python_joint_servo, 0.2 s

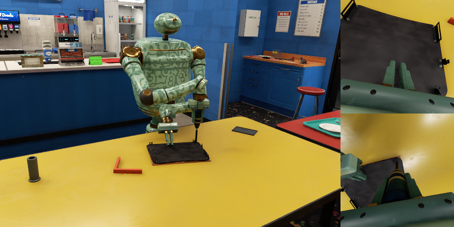R joints 59 6 -65 93 104 -139 -35, 421 13 155, 2 -1 -100, 33 94 0, 36. L joints 37 -4 -87 83 13 -88 -80, 390 -144 30, 67 -23 -70, -33 -95 0, 12. Torso joints 352. Base. Camera 1611 -907 661, -81 50 -30, 52 85 3
right.servo_j([1.023, 0.099, -1.141, 1.631, 1.809, -2.422, -0.605])
right.gripper.move(0.036)
left.servo_j([0.644, -0.074, -1.526, 1.452, 0.224, -1.528, -1.397])
left.gripper.move(0.012)
torso.move(0.352)
base.move(0.000, 0.000, 0.000)

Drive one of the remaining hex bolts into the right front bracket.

right.servo_j([1.015, 0.097, -1.139, 1.626, 1.792, -2.416, -0.616])
right.gripper.move(0.000)
left.servo_j([0.644, -0.074, -1.526, 1.450, 0.225, -1.527, -1.398])
